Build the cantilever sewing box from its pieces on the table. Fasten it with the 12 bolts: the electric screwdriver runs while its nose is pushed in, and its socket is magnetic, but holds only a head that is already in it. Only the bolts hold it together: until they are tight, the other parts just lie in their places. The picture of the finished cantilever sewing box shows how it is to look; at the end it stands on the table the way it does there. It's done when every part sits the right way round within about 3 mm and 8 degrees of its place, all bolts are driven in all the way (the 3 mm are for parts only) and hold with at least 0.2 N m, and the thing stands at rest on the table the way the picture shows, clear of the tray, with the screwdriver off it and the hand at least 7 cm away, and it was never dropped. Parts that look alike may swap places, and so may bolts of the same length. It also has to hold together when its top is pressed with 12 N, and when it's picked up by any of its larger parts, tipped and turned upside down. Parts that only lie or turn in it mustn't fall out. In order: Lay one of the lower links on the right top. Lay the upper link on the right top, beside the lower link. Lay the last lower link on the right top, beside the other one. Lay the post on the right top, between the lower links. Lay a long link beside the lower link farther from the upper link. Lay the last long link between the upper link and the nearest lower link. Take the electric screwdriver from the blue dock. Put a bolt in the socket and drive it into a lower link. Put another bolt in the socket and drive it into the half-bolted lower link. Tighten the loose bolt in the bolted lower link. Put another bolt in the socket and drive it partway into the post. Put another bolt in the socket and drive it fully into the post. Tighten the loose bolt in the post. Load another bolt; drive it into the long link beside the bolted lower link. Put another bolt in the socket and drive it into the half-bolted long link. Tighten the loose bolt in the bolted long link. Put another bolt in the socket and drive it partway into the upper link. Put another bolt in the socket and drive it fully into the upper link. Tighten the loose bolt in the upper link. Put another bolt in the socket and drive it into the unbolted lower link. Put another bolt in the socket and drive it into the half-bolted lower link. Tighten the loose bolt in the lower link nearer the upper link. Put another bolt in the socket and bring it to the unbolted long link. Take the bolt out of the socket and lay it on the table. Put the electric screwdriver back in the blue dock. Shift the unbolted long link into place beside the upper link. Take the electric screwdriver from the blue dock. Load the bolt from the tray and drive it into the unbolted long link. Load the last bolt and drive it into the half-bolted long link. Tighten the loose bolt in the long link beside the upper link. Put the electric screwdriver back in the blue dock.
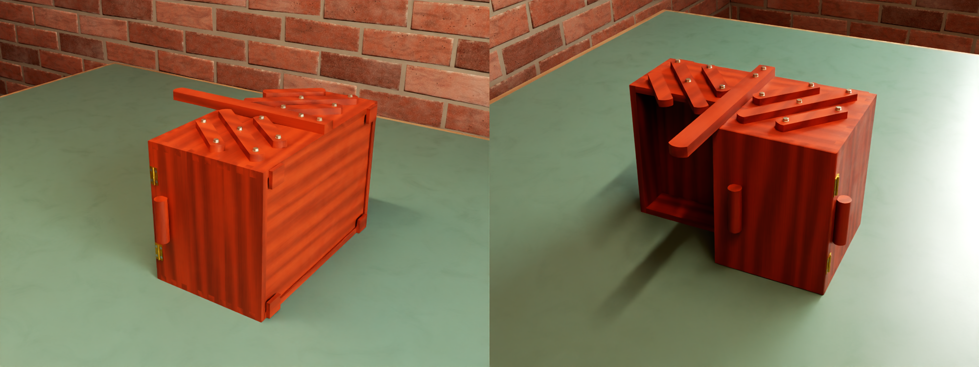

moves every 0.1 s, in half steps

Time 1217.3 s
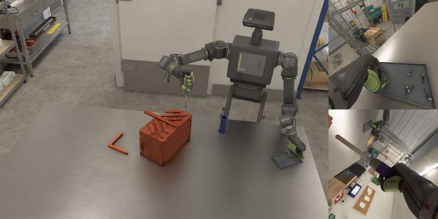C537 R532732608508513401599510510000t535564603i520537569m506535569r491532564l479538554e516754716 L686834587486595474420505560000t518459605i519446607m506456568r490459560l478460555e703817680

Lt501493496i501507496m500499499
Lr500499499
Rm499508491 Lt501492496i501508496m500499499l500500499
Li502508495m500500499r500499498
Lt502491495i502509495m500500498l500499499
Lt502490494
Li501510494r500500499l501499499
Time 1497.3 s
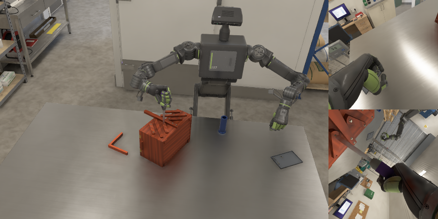C537 R506743588536513408593509537000t535563603i520537569m506536568r491533564l478538555e474756691 L651798611471596507523500597000t518464606i518441608m506457574r490460565l478460559e713771692

Rm500508490
hold
R498510501
Ri502507488
hold
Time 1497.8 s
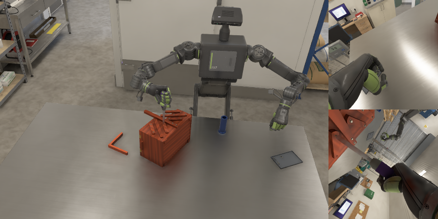C537 R506744588536513408593509537000t535563603i520537569m505536568r491533563l478538555e474756691 L651798611471596507523500597000t518464606i518441608m506457574r490460565l478460559e713771692

hold
hold
hold
hold
Rr500510488
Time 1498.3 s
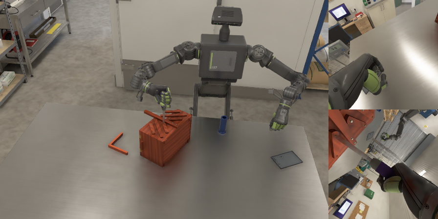C537 R506744588536513408593509537000t535563603i520537569m505536568r491533563l478538555e474756691 L651798611471596507523500597000t518464606i518441608m506457574r490460565l478460559e713771692

R501510502m500508491
hold
hold
hold
hold
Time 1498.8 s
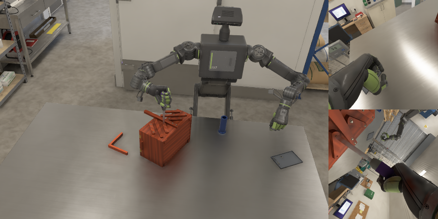C537 R506744588536513408593509537000t535563603i520537569m505536568r491532563l478538555e474756691 L651798611471596507523500597000t518464606i518441608m506457574r490460565l478460559e713771692

Re503514500
Ri501508489
Rr499511489
R498506501
hold
